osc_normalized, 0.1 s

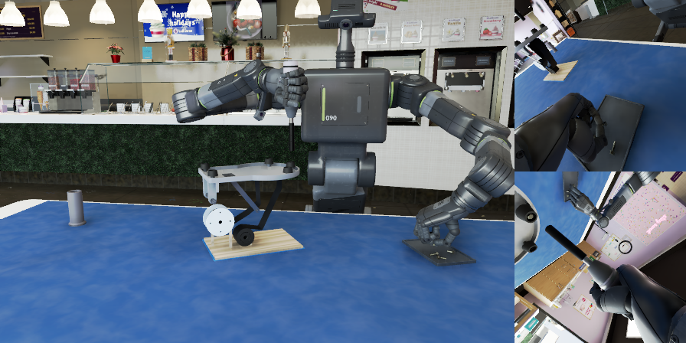R 553 -140 370, 99 1 -10, -2 99 -11, 0, tips 36 65 102, 20 36 72, 6 34 71, -8 29 67, -21 28 66. L 521 203 14, -13 5 -99, 30 96 0, 0, tips 18 -39 106, 19 -52 108, 7 -45 63, -10 -43 56, -22 -42 51. Base. Camera 1491 -43 381, -97 -17 -20, -18 98 -1

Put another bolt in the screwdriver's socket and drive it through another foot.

[0.023, 0.067, -0.019, 0.052, 0.098, -0.082, 1.00, 0.000, 0.000, 0.000, 0.000, 0.000, 0.000, 0.000, 0.000, 0.000, 0.000, 0.000, 0.000, 0.000, 0.000, 0.000, -0.005, 0.011, 0.007, -0.002, 0.020, 0.123, 1.00, 0.000, 0.000, 0.000, 0.000, 0.000, 0.000, 0.000, 0.000, 0.000, 0.000, 0.000, 0.000, 0.000, 0.000, 0.000, 0.000, 0.000, 0.000]
